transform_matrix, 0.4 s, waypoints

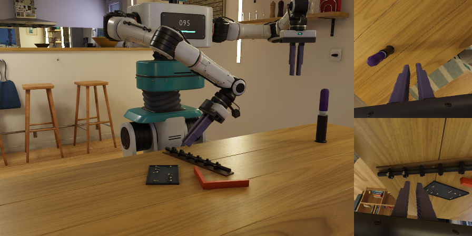R 331 -103 65, -17 -66 -73, 97 -22 -2, 15. L 359 400 287, 0 0 -100, -50 -87 0, 15. Base. Camera 1261 -707 379, -84 51 -20, 52 86 0
right matrix: 0.153 0.974 -0.166 0.331 0.715 -0.225 -0.662 -0.103 -0.682 -0.018 -0.731 0.065; gripper: 0.015
left matrix: 0.866 -0.500 0.004 0.359 -0.500 -0.866 0.000 0.400 0.003 -0.002 -1.000 0.287; gripper: 0.015
base: 0.000 0.000 0.000

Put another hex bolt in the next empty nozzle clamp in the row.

right matrix: 0.333 0.906 -0.260 0.442 0.719 -0.423 -0.551 -0.225 -0.609 -0.004 -0.793 0.066; gripper: 0.012
left matrix: 0.866 -0.500 0.003 0.359 -0.500 -0.866 0.002 0.399 0.002 -0.003 -1.000 0.286
